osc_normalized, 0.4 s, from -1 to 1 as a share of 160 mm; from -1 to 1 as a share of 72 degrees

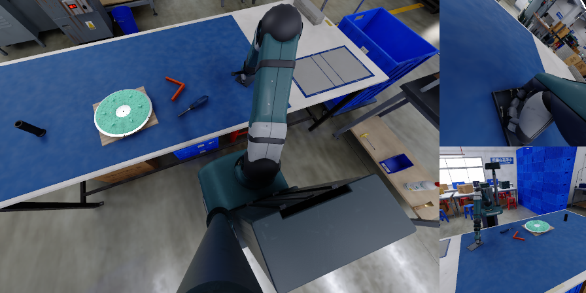R 625 -214 -2, -1 1 -100, 92 -38 -1, 0, tips 18 40 105, 19 54 106, 6 45 63. Base. Camera -7 155 707, 34 -12 -93, -33 -95 0

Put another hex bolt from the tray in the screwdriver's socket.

[0.002, 0.002, 0.063, 0.000, 0.000, 0.000, 1.00, 0.000, 0.006, -0.002, 0.000, -0.006, -0.003, 0.000, 0.000, 0.000, 0.000, 0.000, 0.000]
